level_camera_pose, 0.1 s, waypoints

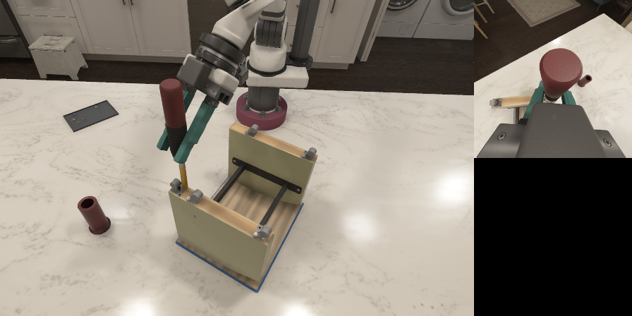R -87 315 319, -45 74 -50, -75 0 67, 30. Camera 610, 3 72 69, 100 -4 0
R478579330455574450425500567030

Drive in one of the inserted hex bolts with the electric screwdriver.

R478576330455574450425500567000
